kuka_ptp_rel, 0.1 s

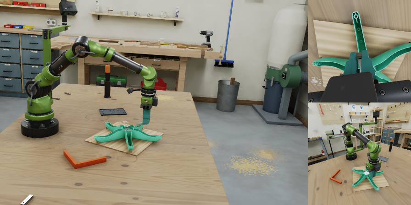R joints 21 42 28 77 -42 78 -6, 504 -33 105, -1 0 -100, -12 -99 0, 11. Camera 527 -1404 626, 1 95 -30, 100 2 7

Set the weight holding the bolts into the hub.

PTP_REL {A1 0.04, A2 0.17, A3 -0.07, A4 0.01, A5 0.03, A6 -0.23, A7 0.01}
GRIP(0.0)
